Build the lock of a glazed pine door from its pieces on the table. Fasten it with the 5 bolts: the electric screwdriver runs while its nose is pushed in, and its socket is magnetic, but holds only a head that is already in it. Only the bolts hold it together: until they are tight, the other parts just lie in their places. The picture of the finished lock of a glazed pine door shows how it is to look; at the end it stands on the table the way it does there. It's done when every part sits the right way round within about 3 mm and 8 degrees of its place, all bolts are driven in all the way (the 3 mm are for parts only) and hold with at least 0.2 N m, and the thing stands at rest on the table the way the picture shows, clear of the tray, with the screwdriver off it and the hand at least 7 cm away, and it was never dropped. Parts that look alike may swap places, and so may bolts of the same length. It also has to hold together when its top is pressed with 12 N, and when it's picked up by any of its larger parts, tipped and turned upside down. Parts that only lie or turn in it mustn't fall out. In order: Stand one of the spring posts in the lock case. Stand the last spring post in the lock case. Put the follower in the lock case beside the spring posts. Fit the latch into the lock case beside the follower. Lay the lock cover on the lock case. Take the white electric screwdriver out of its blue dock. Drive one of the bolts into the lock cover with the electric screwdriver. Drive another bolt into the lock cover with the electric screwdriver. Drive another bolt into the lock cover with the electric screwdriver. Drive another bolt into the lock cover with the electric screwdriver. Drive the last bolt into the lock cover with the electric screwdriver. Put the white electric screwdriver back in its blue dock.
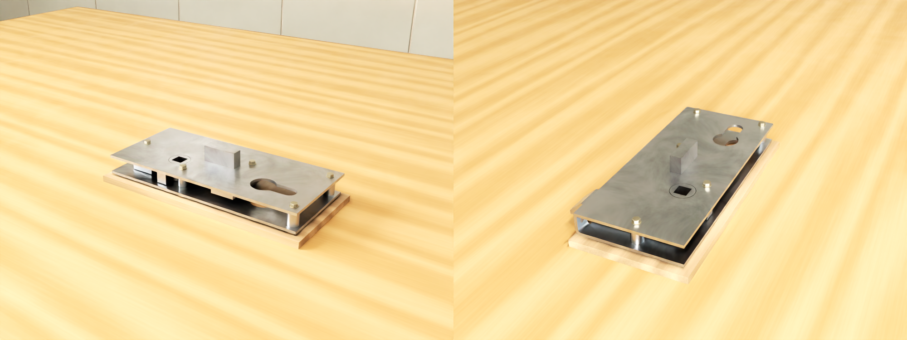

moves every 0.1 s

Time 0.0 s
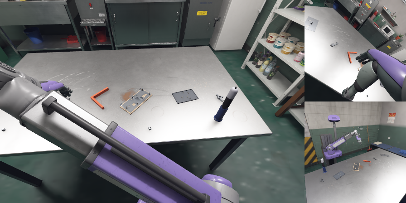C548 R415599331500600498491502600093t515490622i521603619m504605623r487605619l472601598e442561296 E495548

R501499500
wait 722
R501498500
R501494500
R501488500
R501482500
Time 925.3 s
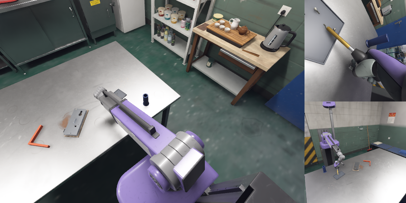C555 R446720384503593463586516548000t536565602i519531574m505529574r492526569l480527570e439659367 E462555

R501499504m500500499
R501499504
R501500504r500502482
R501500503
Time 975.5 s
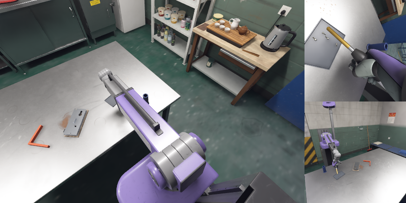C555 R441704393478583449581545538000t536565601i519531573m506529574r492526569l480527570e445644383 E462555

R495494497491508516500
R495495496491508517500l502500481
R495495495491509517500m500500499
R495495495492509516500
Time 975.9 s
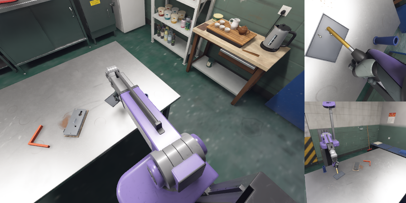C555 R438702391456569443573565522000t536565601i519531573m506529574r492526569l480527570e454643387 E462555

R495495495493509516500r501502482
R495495496493509517500
R497496496494509517500
R498496497494509516500l503500481
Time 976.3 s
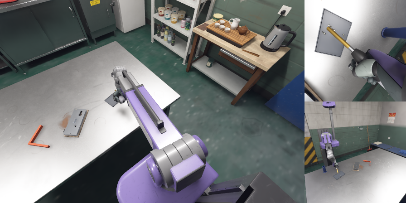C555 R435700390436553444559580508000t536565601i519531573m506529574r492526569l480527570e463644389 E462555

R499497496495508514500
R500497497497507511500r500502483
R500497497498505508500
hold
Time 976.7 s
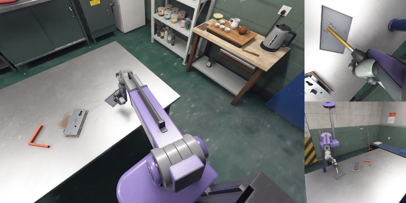C555 R434699389425541448548588500000t536566601i519531573m506529574r492526569l480527570e470647388 E462555

hold
hold
Rr499502482
hold
Rm500499500
hold
hold
hold
hold
hold
Rt497505498m500500499
hold
Rm500501499
Rt498505497r500502483
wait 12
Rr501502482
Rt499505497
Rm499499500l502500481
hold
Ri500500491
Rr500502483
hold
Rm501500500
Ri501499491
Rm501501500
Rr499502482l503500480
hold
hold
hold
Rt498504498
hold
hold
hold
hold
hold
hold
Rr500502483
hold
Ri501498492
hold
hold
Rt497504497
hold
hold
Rt498504498
Rm500499499
hold
hold
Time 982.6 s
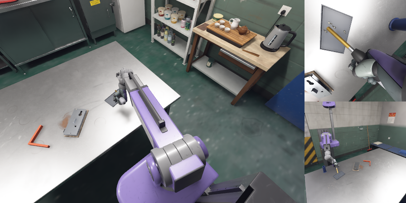C555 R434699389425540448547588500000t536565602i519531574m505529574r492526569l480527570e471647388 E462555

hold
Rl502500481
hold
hold
Ri500499491m499500500
hold
hold
Rm500501499
hold
Ri501499491
Rr501502482l503500480
hold
Rm501500500
Rt499504498
hold
hold
Rr500502483
hold
hold
Rm500499500
Rr499502483
hold
Rm500500499
hold
hold
hold
hold
hold
Rm499500499
hold
hold
Rr500502482
hold
hold
Rm501500500
Rt498505497
hold
hold
Rm500501500
hold
hold
hold
Rr501502483
Ri501499491
Rm500500499
hold
Rm500499499
Rr500502483
hold
hold
hold
Rr499502483
hold
hold
Ri501499492
Rm499500500
Rt497505498
hold
hold
hold
Rt498505497l502500481
Rm501500499r500502483
hold
Rl503500481
hold
hold
hold
Rt498505496
hold
hold
Rr501502482
hold
hold
hold
Rt499504498
Rr500502482
hold
Rt498504498
hold
hold
Rr499502483
Rt498504498
hold
hold
hold
hold
hold
Rm499500500
hold
hold
hold
Ri500499491r500502482
Rm501500500
hold
hold
hold
hold
hold
Ri501499491
hold
Rm500500499
hold
Rt498503498
hold
Rr501502483
hold
hold
hold
hold
Rt498504498r500502482
hold
hold
hold
hold
Rr499502483
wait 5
Rt498505498
hold
hold
Rm499499499
Rr500502482
hold
hold
hold
Rm501500500
Rt498505497
hold
hold
hold
Ri501498492m500501499
hold
hold
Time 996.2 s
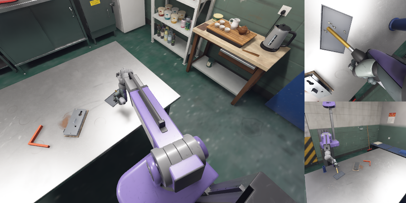C555 R434699389425540448547588500000t536566601i519531574m506529574r492526569l480527570e471647388 E462555

Rr501502483
hold
hold
hold
hold
Rt498505496r500502483
Ri501499491
hold
Rm500499500
Rt498504498
Rr499502483
hold
hold
Rt498504498
hold
hold
Rm500500499
Rt498504498
Rm500501499
hold
hold
Rr500502482
hold
hold
hold
hold
hold
hold
Rm500499500
Rl502500480
hold
hold
Rt498503498
hold
Rr501502483
hold
hold
Rm499501499
Rt498504498l503500480
Rr500502483
hold
hold
Rm501500500
hold
Ri500499492r499502482
hold
hold
hold
hold
Rt499505498m500499500
hold
hold
Rt498505497i501499492m500500499
Rr500502483
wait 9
Rr501502483
Rm500501499
hold
hold
Rl502500481
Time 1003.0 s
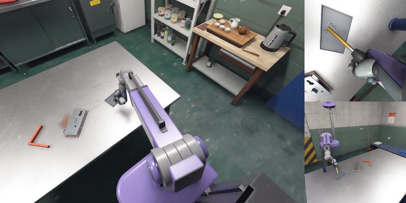C555 R434699389425540448547588500000t536565602i519531573m506528574r491526569l480527570e471647388 E462555

hold
Rr500502482
Ri501499491
hold
Rm500499500
Rr499502483
hold
hold
Rl503500480
Rt498504497
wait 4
Rm500501500
Rt498504498r500502482
hold
hold
Rm500500499
R500500500
R498503499
R496507498
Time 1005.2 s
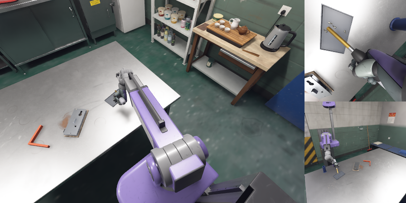C555 R433700389425540448547588500000t536566601i519531573m506529574r492526569l480527570e470648388 E462555

R494511497
R491515496m500499499
R489518495r501502483
R489519495
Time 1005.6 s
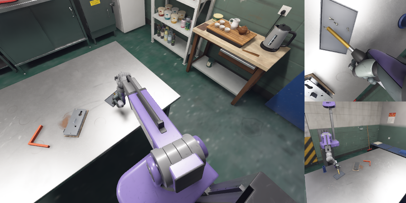C555 R430707387425540447547588500000t536566601i519531573m506529574r492526569l480527570e467653388 E462555

R492517496
R495513498
R498509498
R499505499r500502483
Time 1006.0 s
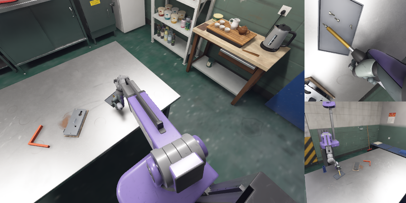C555 R428712386425540448547588500000t536566601i519531573m506529574r492526569l480527570e465658387 E462555

R500503500
R501501500
R501501499
hold
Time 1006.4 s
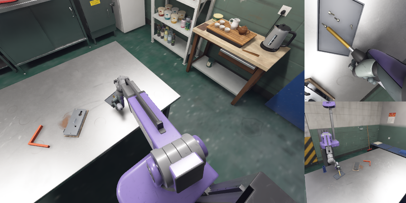C555 R428713386425540448547588500000t536565601i519531573m506529574r492526569l480527570e465659387 E462555

Rr499502482
Rt498504498
hold
hold
Ri501499492m500501500
hold
hold
hold
hold
hold
Rr500502483l502500481
Rm500499500
hold
hold
Rm500500499
hold
Rl503500480
hold
hold
hold
hold
hold
Rr501502482
hold
hold
hold
hold
hold
Rr500502483
hold
hold
hold
Rr499502482
hold
hold
hold
hold
hold
hold
hold
hold
Rr500502483
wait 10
Rt499505497
hold
hold
hold
R501498500
R501498501r501502482
R501497502
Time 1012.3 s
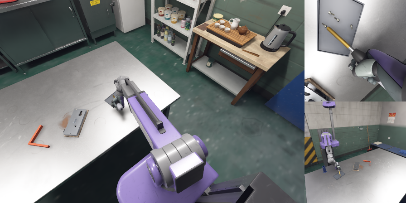C555 R428713386425540448547588500000t536566601i519531574m506529574r492526569l480527570e465659387 E462555

R501497503
R500497503
R500499503
R499499503r500502483
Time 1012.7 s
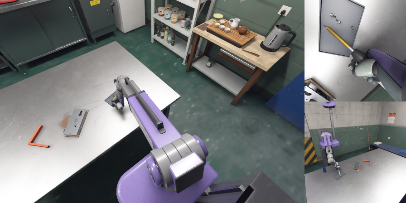C555 R427713388425540448547588500000t536566601i519531573m506529574r492526569l480527570e465658388 E462555

R499500503
R499500503t498505498
R499500502
R500500502r499502482
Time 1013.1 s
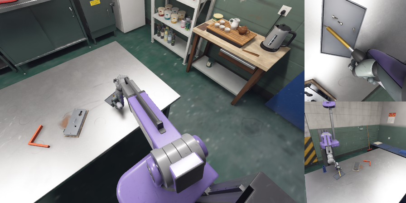C555 R427713389425540448547588500000t537565602i519531573m506529574r492526569l480527570e464659389 E462555

Rl502500481
R501499501
Rm500501499
hold
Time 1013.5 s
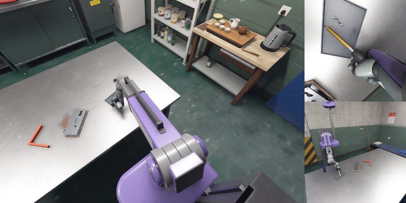C555 R427713389425540448547588500000t537565602i519531574m506529574r491526569l480527570e464659389 E462555

hold
Rt497505496l503500481
hold
hold
hold
Rm500499500
Rr500502483
Rt498504498
hold
Ri500499492
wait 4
Ri501499492
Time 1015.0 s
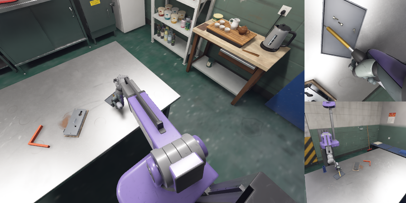C555 R427713389425540448547588500000t536566601i519531573m505529574r492526569l480527570e464659389 E462555

hold
hold
hold
hold
Rr501502482
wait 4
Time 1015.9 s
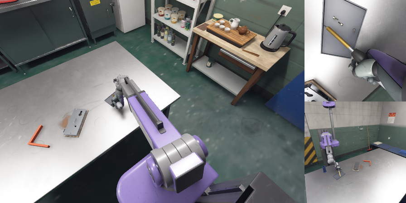C555 R427713389425540448547588500000t536565602i519531573m505529574r492526569l480527570e464659389 E462555

Rr500502482
hold
hold
hold
Rt499505498
Rr499502482
hold
Ri501499492m500501499
hold
hold
hold
hold
Rm500500499
hold
Rm500499499r500502483
hold
hold
Rt498506496
hold
hold
hold
Rm501500500
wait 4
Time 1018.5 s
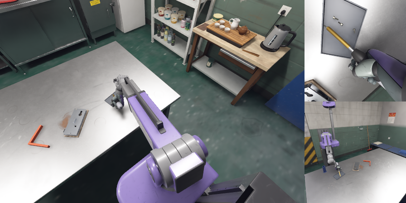C555 R427713389425540448547588500000t536565602i519531574m506529574r492526569l480527570e464659389 E462555

Rm499500500
hold
Rt497505497l502500480
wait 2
Rr501502482
hold
Rm500500499
Rt498505497
R500499501
R499499501r500502482l503500480
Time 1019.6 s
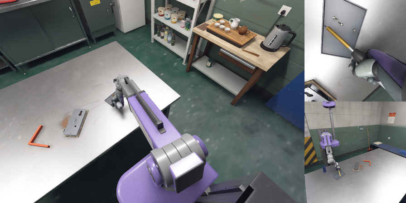C555 R426713389425540448547588500000t536565602i519531573m505529574r492526569l480527570e464659390 E462555

R498499501
hold
R499499501
R500498501
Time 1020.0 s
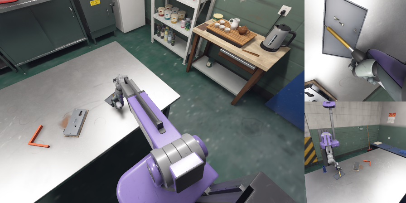C555 R426713390425541448547588500000t536565602i519531573m505529574r492526569l480527570e463659390 E462555

R500498500r499502482
R500497499
R500497499t498504498
R501496498
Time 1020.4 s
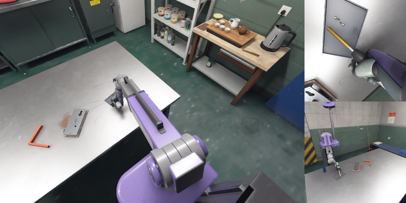C555 R426712389425540448547588500000t536565602i519531574m505529574r491526569l480527570e463658390 E462555

R502496497
R503495495
R503496495
R502497496m501500500
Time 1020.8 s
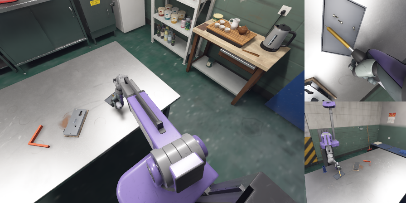C555 R426711388425540448547588500000t536565602i519531574m505529574r491526569l480527570e464658389 E462555

Rt499504497
Rr500502483
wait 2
Rt498504498
hold
Rm499499499
hold
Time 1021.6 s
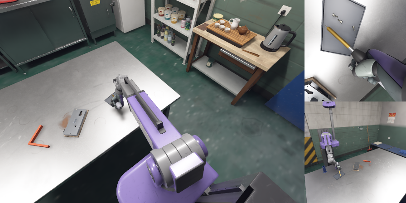C555 R426711388425540448547588500000t536566601i519531574m506529574r492526569l480527570e464658388 E462555

hold
hold
Rm500500499
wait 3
Rm500501500l502500481
hold
Rr501502482
hold
hold
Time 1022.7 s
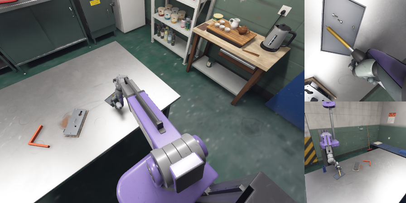C555 R426711388425540448547588500000t536566601i519531574m505529574r492526569l480527570e464658388 E462555

hold
Rm501500499
Ri500499492r500502483
Rl503500480
hold
hold
Rm500499500
Rr499502482
Ri501499492
hold
Rm499500499
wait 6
Rr500502483
Rm501500499
hold
hold
hold
Rm500501500
hold
Rt497504498
hold
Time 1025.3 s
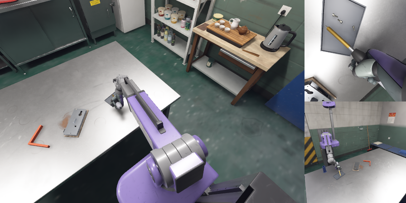C555 R426711388425540448547588500000t535566601i519531574m506529574r492526569l480527570e464658388 E462555

hold
Rm500500499
Rl502500481
hold
Rt498504498
Rm499499499
hold
hold
Rr501502482
hold
Rt499505498m501500500l503500480
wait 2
Rt498505497r500502483
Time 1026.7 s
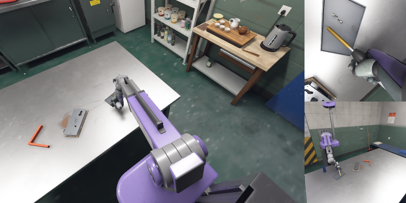C555 R426711388425540448547588500000t536565602i519531574m506529574r491526569l480527570e464658388 E462555

hold
hold
hold
hold
Rr499502482
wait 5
Rm499500499
hold
hold
hold
Rr500502483
hold
Rt498505496m501500500
hold
Ri501499492
hold
Rt498504498
hold
hold
Rt498503498
hold
hold
hold
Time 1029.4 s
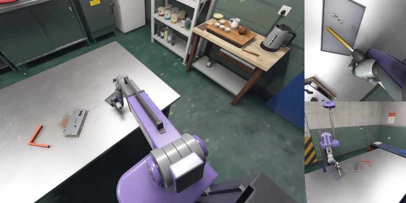C555 R426711388425540448547588500000t536566601i519531574m506529574r492526569l480527570e464658388 E462555

hold
Rt498503499
hold
Rr501502483 E506500
E529500
Rm499500499l503500481 E562500
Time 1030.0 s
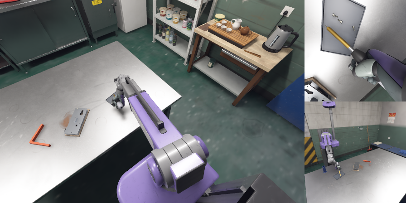C555 R428711388424540448547588499000t536565602i519531574m506529574r492526569l480527570e465658389 E464555

E596500
Rt498504498 E616500
Rr500502482 E619500
E600500
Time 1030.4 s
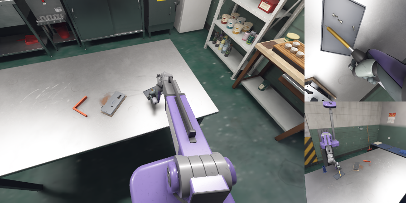C555 R488712399411540480544588482000t536565602i519531574m505529574r492526569l480527570e523659385 E488555

E566500
Rm501500499
Rr499502483
hold
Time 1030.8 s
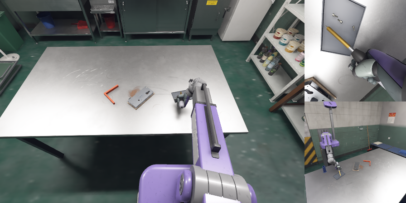C555 R539711399409540507536588470000t536565602i519531574m506529574r492526569l480527570e569657375 E501555

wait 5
Rl502500481
hold
Rt498505498
hold
R501496499r500502482
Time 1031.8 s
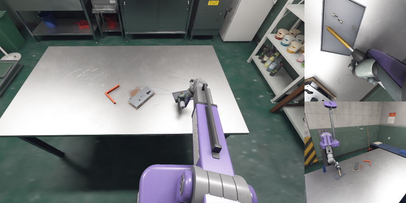C555 R541711398409540508536588470000t536565602i519531574m506529574r491526569l480527570e570657375 E501555

R501492498m499500500l503500481
R499486498499500500500
R495481500498501500500t498505497
R487475504496504501500
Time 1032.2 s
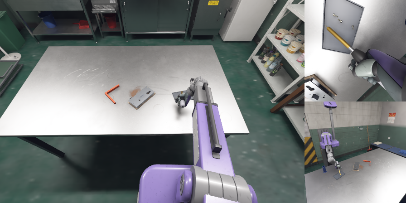C555 R540707398409540507536588469000t536565602i519531574m505529574r492526569l480527570e570654375 E501555

R479470509493506501500m501500500
R470468513490508502500
R463468517488509503500
R457471517486510505500
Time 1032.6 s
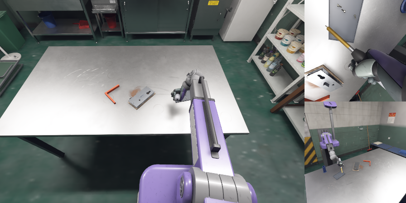C555 R530696403409539511530584455000t536565602i519531574m506529574r492526569l480527570e562646381 E501555

R454473516485511506500t498505496
R451475514484511507500
R449475511484511507500
R450477507483510508500
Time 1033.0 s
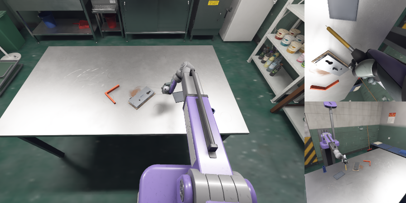C555 R512686409408535517517575436000t536566601i519531574m506529574r492526569l480527570e550641390 E501555

R452481504483510509500r501502483
R453483501484509510500m500500499
R453483499484509510500t499504498
R452484496484508511500
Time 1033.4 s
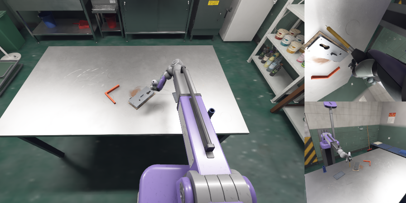C555 R494680410406528521500560420000t536566601i519531574m506529574r492526569l480527570e539641394 E501555

R450487494483507511500
R449490491483506512500t498504498r500502483
R449491489483505512500
R450493486484504512500
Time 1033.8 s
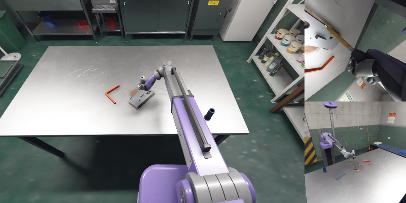C555 R474675408405520523486540409000t536566601i519531574m506529574r492526569l480527570e527645395 E501555

R452496483485503511500r499502483
R458502482487501510500t498504498m499500499
R466506483490500508500i500499492
R479508489494500506500
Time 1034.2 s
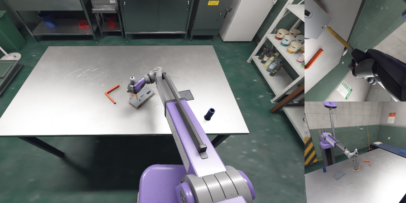C555 R457675402403512522481521404000t536566601i519531574m505529574r492526569l480527570e515653392 E501555

R488509493496500503500
R495508497
R498506498
R500503498m501500500
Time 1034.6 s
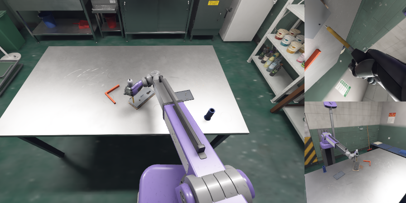C555 R454679401403509522480517404000t536565601i519531574m505529574r491526569l480527570e513658392 E501555

hold
R501499499
Ri501499492
hold
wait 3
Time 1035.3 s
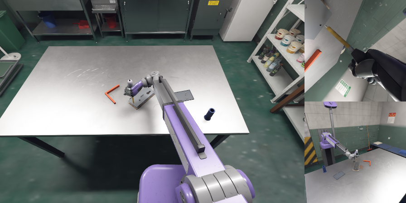C555 R454679401403509522480517404000t536565602i519531574m506529574r491526569l480527570e513658391 E501555

hold
hold
hold
Rr500502483
Rt498503499m500499499
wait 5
Rt497504497m499500500
hold
hold
Rt498504498m500501499
hold
hold
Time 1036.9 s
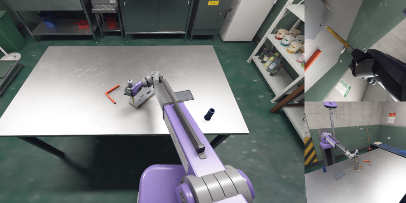C555 R454679401403509522480517404000t536565603i519531574m506529574r492526569l480527570e513658391 E501555

hold
Rm501500500
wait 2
Rt498505498
hold
Rl502500481
hold
Rt498505497
hold
Rm500499499
hold
Rl503500481
Rt498505496
hold
Rm499500500
Rt499505497
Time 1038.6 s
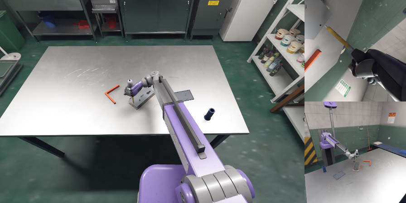C555 R454679401403509522480517404000t536566601i519531574m505528574r492526569l480527569e513658391 E501555

hold
hold
Rt498504498
hold
hold
Rm501501499
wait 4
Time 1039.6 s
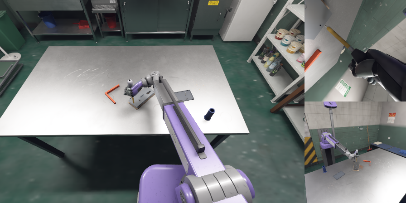C555 R454679401403509522480517404000t536566601i519531574m506529574r492526569l480527569e513658391 E501555

hold
hold
hold
Rm500499500
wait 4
